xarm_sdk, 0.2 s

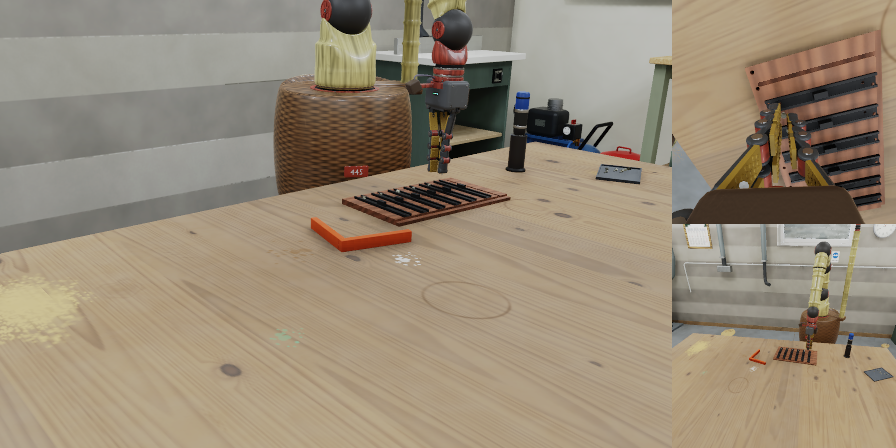R 431 137 58, 2 -3 -100, 97 24 1, 7. Base. Camera 1772 -334 389, -93 17 -32, 17 98 2
arm.set_servo_cartesian([431.0, 137.4, 58.3, 179.5, 1.7, 104.0])
arm.set_gripper_position(43)
base.move(0.0, 0.0, 0.0)

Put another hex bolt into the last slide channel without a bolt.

arm.set_servo_cartesian([425.4, 140.4, 46.6, 179.9, -0.2, 103.6])
arm.set_gripper_position(45)
